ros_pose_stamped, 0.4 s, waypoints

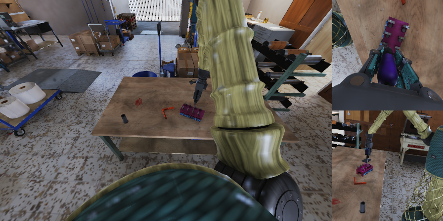R 640 -590 1027, 2 1 -100, 57 -82 0, 29. Base. Head -27 47. Camera 121 -37 1618, 61 -31 -73, -45 -89 0
pose: {position: {x: 0.6399, y: -0.5900, z: 1.0269}, orientation: {x: -0.954, y: -0.301, z: -0.009, w: 0.002}}
gripper: {position: 0.0293}
base: {forward: 0.0000, left: 0.0000, turn_left: 0.000}
head: {pan: -0.471, tilt: 0.819}

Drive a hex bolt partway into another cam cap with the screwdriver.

pose: {position: {x: 0.6325, y: -0.5888, z: 1.0344}, orientation: {x: -0.954, y: -0.301, z: -0.007, w: 0.004}}
gripper: {position: 0.0146}
